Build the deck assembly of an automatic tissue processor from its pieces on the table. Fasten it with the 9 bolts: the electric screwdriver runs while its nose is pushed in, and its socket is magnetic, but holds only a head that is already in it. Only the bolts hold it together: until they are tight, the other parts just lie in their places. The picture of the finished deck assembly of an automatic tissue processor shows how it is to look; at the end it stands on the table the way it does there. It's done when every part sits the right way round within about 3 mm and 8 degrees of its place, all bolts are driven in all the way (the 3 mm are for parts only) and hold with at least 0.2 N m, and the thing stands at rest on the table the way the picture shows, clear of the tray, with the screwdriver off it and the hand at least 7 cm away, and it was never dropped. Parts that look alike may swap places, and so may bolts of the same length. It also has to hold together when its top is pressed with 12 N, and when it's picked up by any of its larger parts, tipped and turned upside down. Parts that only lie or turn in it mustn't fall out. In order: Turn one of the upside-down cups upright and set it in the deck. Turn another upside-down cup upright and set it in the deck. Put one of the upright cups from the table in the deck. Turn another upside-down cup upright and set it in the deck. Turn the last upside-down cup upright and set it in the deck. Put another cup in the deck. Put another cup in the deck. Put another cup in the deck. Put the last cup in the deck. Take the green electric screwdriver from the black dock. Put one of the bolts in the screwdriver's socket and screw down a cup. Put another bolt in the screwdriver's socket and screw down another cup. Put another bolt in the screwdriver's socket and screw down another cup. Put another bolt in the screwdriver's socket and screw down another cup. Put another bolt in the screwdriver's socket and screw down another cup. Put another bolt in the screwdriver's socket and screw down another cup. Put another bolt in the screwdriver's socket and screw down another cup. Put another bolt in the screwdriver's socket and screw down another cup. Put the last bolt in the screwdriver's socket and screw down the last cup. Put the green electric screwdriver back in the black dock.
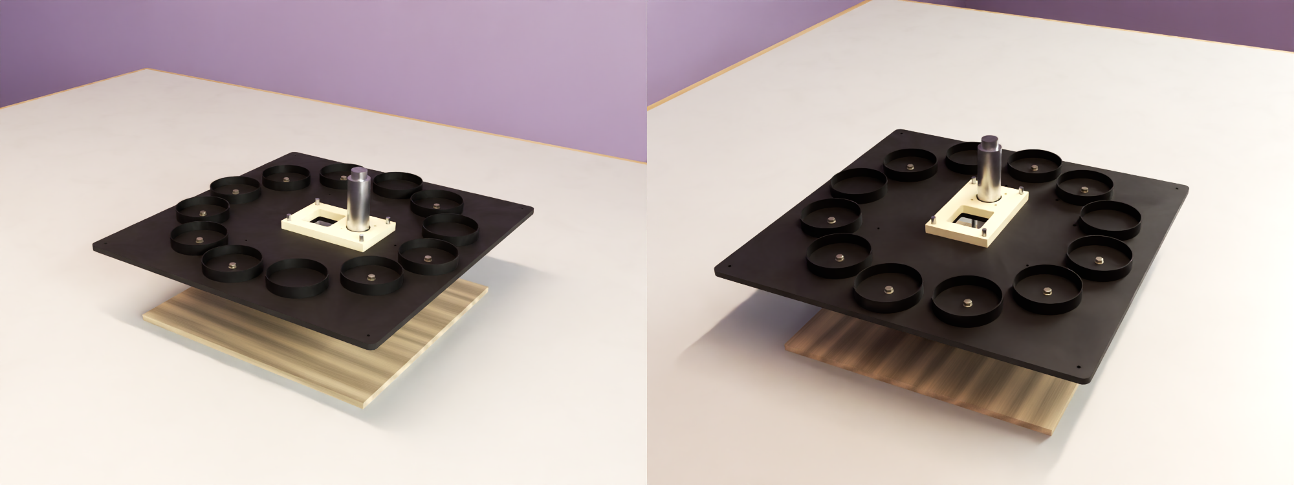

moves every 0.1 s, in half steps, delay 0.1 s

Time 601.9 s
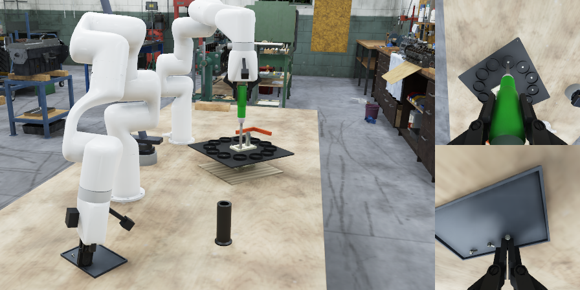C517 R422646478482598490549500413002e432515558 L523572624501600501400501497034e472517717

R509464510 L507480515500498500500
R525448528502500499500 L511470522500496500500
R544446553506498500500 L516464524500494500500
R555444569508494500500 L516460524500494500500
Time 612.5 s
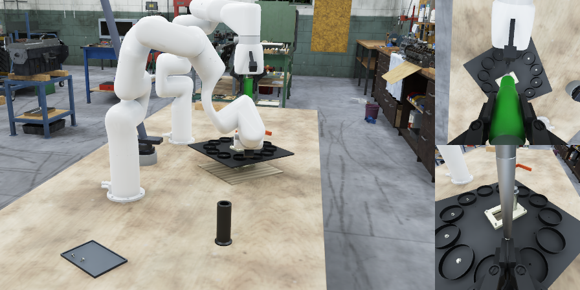C517 R529619629500546589600500500002e454515583 L528567633501600500400501491034e472514723

L500502500
hold
L500500500
L500500500
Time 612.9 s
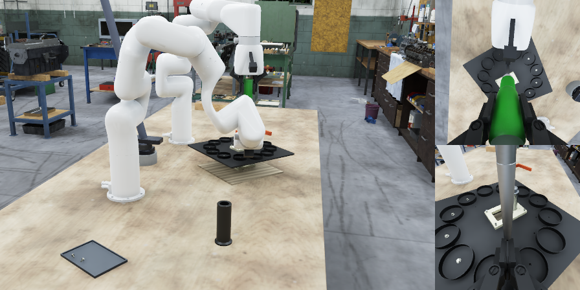C517 R529619629500546589600500500002e454515583 L528568633501600500400501491034e472514723

L500500500
L500500500
L500500500
hold
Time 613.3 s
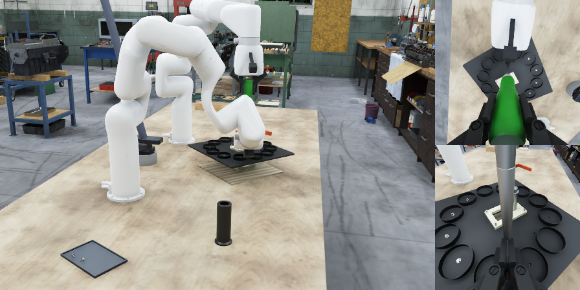C517 R529619629500547589600500500002e454515583 L528568633501600500400501491034e472514723

hold
L500500500
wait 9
R500498500502500499500
hold
hold
